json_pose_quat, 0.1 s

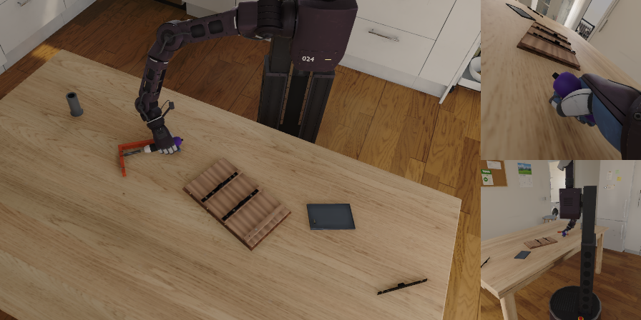R 197 -461 -5, 2 28 -96, 92 36 13, 0, tips 31 51 87, 16 29 63, 4 27 62, -8 23 58, -18 24 54. Base. Camera 1176 -297 1208, -62 5 -79, 1 100 6
{"arm": {"position": [0.197, -0.461, -0.005], "rotation": [0.069, -0.551, -0.823, -0.122], "gripper": 0.000, "thumb": [0.031, 0.051, 0.087], "index": [0.016, 0.029, 0.063], "middle": [0.004, 0.027, 0.062], "ring": [-0.008, 0.023, 0.058], "little": [-0.018, 0.024, 0.054]}, "base": [0.000, 0.000, 0.000]}

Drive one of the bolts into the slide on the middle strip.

{"arm": {"position": [0.196, -0.457, -0.004], "thumb": [0.029, 0.061, 0.081], "index": [0.016, 0.038, 0.042], "middle": [0.004, 0.039, 0.048], "ring": [-0.008, 0.035, 0.043], "little": [-0.016, 0.034, 0.039]}}
